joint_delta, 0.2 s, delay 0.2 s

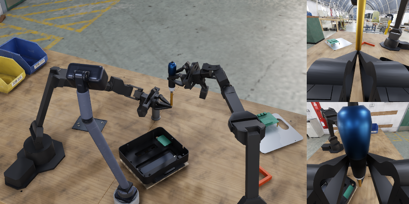R joints 36 19 67 66 63 106, 409 -15 348, -8 94 -33, 100 9 -1, 29. L joints 39 25 96 104 50 58, 408 -8 187, 4 -98 -17, -100 -4 1, 2. Camera -810 -521 1282, 70 34 -63, 42 -91 -2

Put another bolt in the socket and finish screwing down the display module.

R496489534526495456495 L501499498485495516498
